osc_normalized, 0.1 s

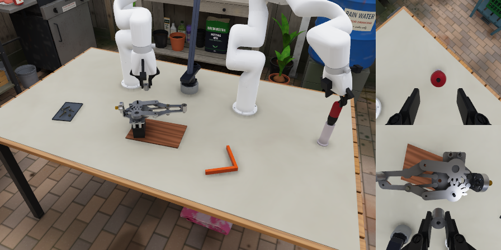R 346 -68 229, 0 0 -100, 44 -90 0, 24. L 207 690 254, -26 27 -93, 71 71 0, 65. Camera 1286 499 881, -72 -28 -64, -37 93 0

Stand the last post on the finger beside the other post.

[-0.027, 0.136, -0.025, 0.000, 0.000, 0.000, 0.99, 0.000, 0.000, 0.000, 0.000, 0.000, 0.000, -0.46]
